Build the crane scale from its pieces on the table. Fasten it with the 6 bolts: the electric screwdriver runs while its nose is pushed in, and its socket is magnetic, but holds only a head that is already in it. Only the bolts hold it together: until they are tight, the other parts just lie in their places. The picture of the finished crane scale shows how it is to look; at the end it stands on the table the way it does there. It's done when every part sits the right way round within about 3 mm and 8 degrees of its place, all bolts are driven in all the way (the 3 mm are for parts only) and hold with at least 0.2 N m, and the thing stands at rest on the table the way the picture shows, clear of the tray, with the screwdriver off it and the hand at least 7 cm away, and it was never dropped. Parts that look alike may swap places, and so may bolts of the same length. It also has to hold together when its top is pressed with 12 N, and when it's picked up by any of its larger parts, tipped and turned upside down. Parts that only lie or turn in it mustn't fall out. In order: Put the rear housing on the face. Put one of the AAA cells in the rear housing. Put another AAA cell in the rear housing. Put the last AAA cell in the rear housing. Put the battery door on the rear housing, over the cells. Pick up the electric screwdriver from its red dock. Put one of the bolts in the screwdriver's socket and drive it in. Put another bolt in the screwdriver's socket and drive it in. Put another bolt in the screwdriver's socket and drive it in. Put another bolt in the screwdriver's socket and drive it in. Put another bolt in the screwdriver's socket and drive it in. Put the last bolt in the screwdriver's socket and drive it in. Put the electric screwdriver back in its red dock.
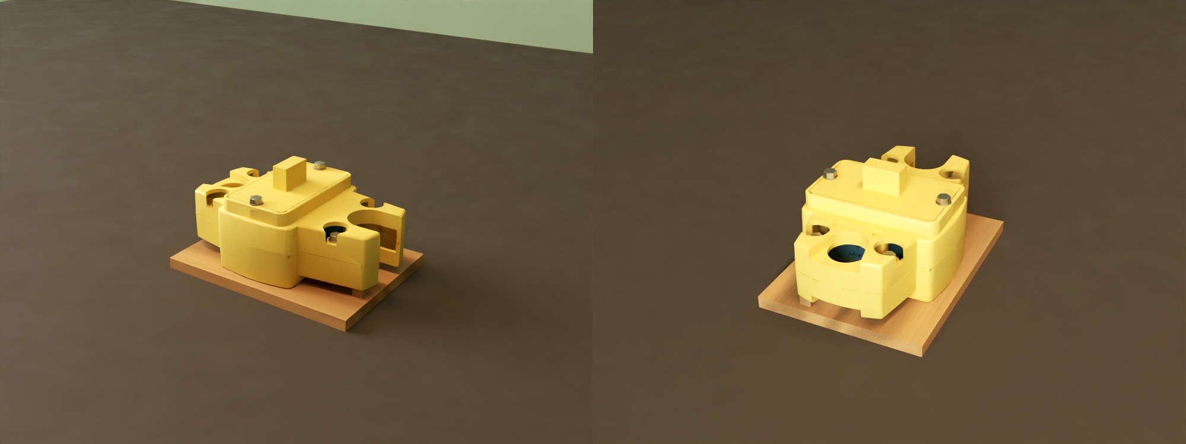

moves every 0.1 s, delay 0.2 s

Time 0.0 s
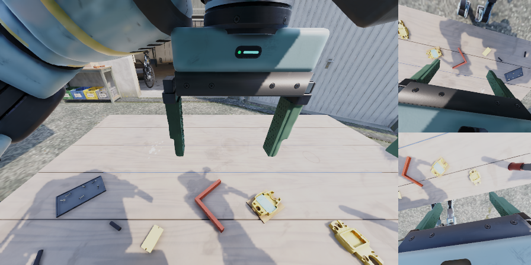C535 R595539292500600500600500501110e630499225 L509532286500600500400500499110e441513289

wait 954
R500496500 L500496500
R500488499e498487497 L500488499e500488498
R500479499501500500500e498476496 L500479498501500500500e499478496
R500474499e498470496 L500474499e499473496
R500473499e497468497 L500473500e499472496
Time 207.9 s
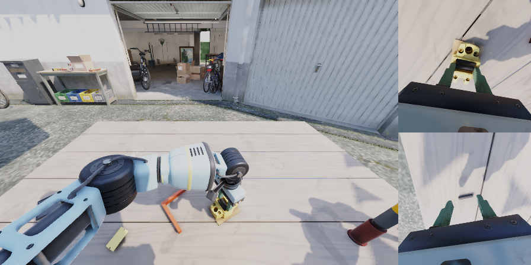C535 R682629298500600500468500595055e645554233 L525630320500600500452500588043e452565297

hold
hold
hold
L500500500500500500508
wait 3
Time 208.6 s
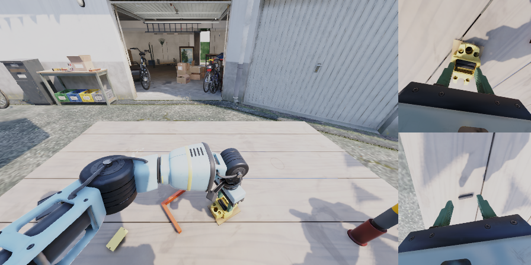C535 R682629298500600500468500595055e645554233 L525630321500600500452500588051e452565297

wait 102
R500501500
R501506501
R503512501
R504519502
R503521502
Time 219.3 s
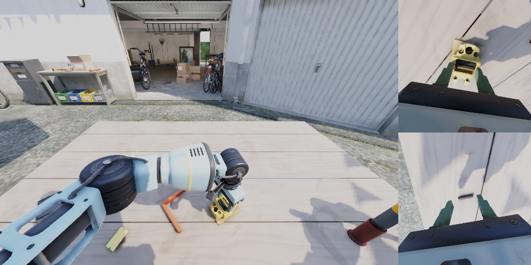C535 R682632298500600500468500595055e645555234 L525630321500600500452500588051e452565297

R502517501
R501510500
R500505500
hold
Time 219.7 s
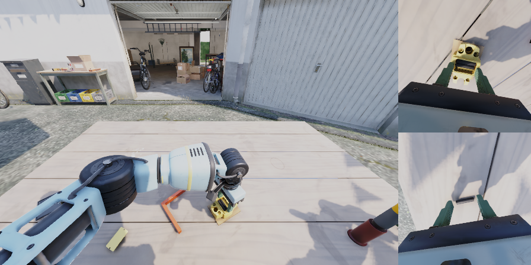C535 R683639299500600500468500595055e644558237 L525630321500600500452500588051e452565297

hold
R500500500500500500497
hold
R500500500500500500497
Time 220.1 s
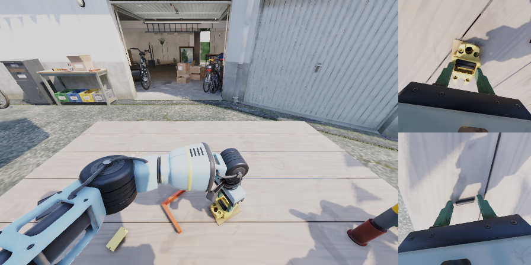C535 R683640299500600500468500595052e644559237 L525630321500600500452500588051e452565297

hold
R500500500500500500497
hold
R500500500500500500497
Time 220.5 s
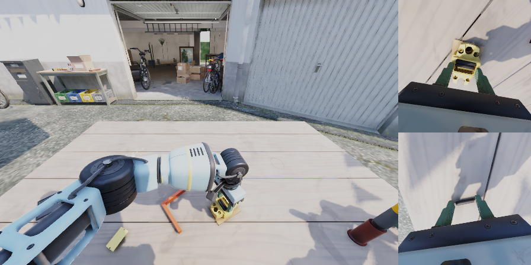C535 R683640299500600500468500595046e644559237 L525630321500600500452500588051e452565297

hold
R500500500500500500497
hold
R500500500500500500497
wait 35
R500498500 L500499500
R500492500 L500494500
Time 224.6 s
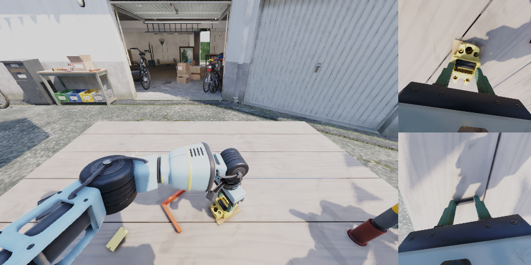C535 R683640299500600500468500595043e644559237 L525630321500600500452500588051e452565297

R499484501 L498488500500499500500
R495474505500502500500 L492484498500495500500
R490467512500506500500 L484483495500489500503
R483465522500511500500 L473485493500482500500
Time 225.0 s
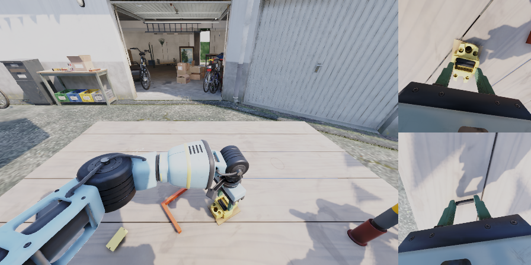C535 R682633299500600500469500595043e645556235 L523626320500600500449500586051e450563298

R476466529500515500500 L463489490500475500505
R471470534500518500500e495494520 L455492488500470500500
R468475535500520501500 L451494487500467500503
R465479535500522501500 L450495487499466500500
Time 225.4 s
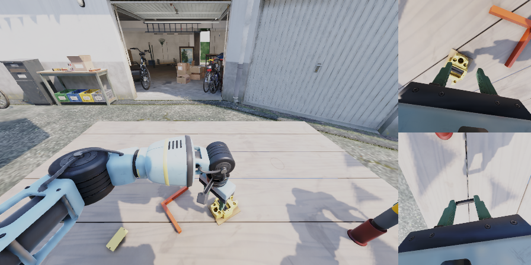C535 R673619311500600500490500600043e644555240 L508621316500600501422499563058e433561299

R463483535499523500500 L450499485499465500504
R462484535500523500500 L451498486499465500500
R460486532500524500500 L450499486499466501503
R458488530500525500500e489496525 L450500486499466501500
